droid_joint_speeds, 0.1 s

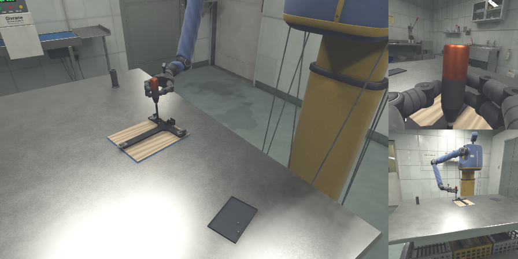R joints 17 72 -83 88 51 37 158, 584 -484 168, 72 69 -3, 69 -72 0, 28, tips 0 -26 176, 15 25 177, -15 24 178. Torso joints 947. Base. Camera 1064 524 669, -48 -69 -54, -82 57 0

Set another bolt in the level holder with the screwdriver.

[-0.01, 0.00, 0.01, 0.00, -0.01, 0.00, 0.00, 0.91, 0.000, 0.000, 0.000, 0.000, 0.000, 0.000, 0.000, 0.000, 0.000, 0.000, 0.000, 0.000, 0.00]
